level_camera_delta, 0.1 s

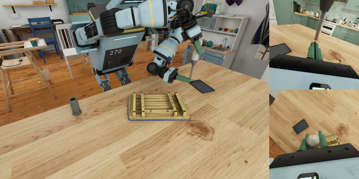R 304 214 665, 51 86 -4, -9 0 -100, 30. L 285 381 671, 84 7 -53, -53 0 -85, 2. Base. Camera 506, -1 55 84, 100 1 0

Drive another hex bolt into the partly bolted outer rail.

R500503500500500500470 L500500500500500500498
